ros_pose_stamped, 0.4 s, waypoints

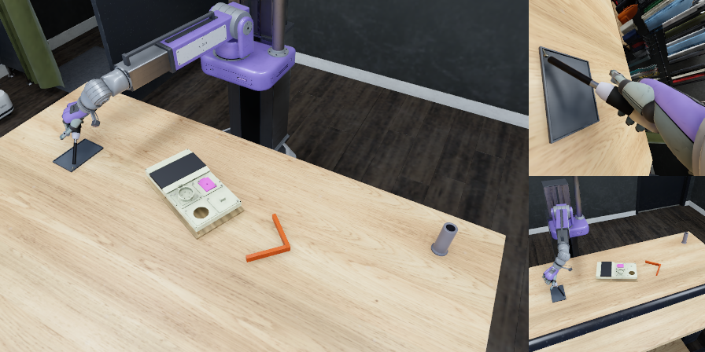R 699 -234 61, -27 -24 -93, 61 -80 3, 0, tips 66 95 79, 21 42 85, 5 35 81, -11 32 76, -27 40 72. Base. Camera 1405 922 1021, -62 -34 -71, -50 87 1
pose: {position: {x: 0.6992, y: -0.2338, z: 0.0609}, orientation: {x: 0.932, y: 0.311, z: -0.168, w: 0.075}}
gripper: {position: 0.0000}
thumb: {thumb_x: 0.0657, thumb_y: 0.0952, thumb_z: 0.0793}
index: {index_x: 0.0212, index_y: 0.0417, index_z: 0.0854}
middle: {middle_x: 0.0053, middle_y: 0.0351, middle_z: 0.0808}
ring: {ring_x: -0.0109, ring_y: 0.0321, ring_z: 0.0757}
little: {little_x: -0.0274, little_y: 0.0395, little_z: 0.0717}
base: {forward: 0.0000, left: 0.0000, turn_left: 0.000}

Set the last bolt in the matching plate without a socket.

pose: {position: {x: 0.6841, y: -0.2217, z: 0.0344}, orientation: {x: 0.963, y: 0.250, z: -0.099, w: 0.012}}
thumb: {thumb_x: 0.0649, thumb_y: 0.0959, thumb_z: 0.0795}
index: {index_x: 0.0212, index_y: 0.0400, index_z: 0.0811}
middle: {middle_x: 0.0053, middle_y: 0.0348, middle_z: 0.0758}
ring: {ring_x: -0.0109, ring_y: 0.0314, ring_z: 0.0711}
little: {little_x: -0.0273, little_y: 0.0390, little_z: 0.0701}
